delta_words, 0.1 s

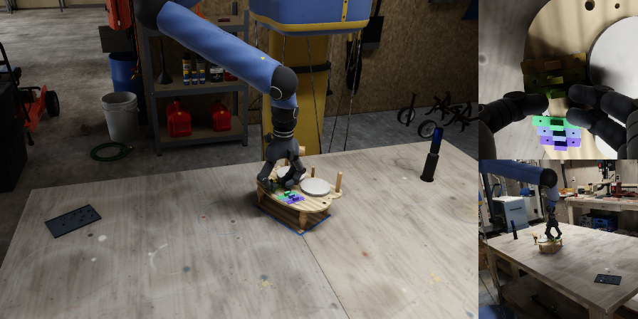R 129 690 1031, 0 100 0, 87 0 49, 21, tips 0 -23 159, 15 21 160, -15 20 160. Base. Camera 793, 0 50 87, 100 0 0

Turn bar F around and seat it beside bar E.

R up 4 open 1t500500500i500500500m500500500
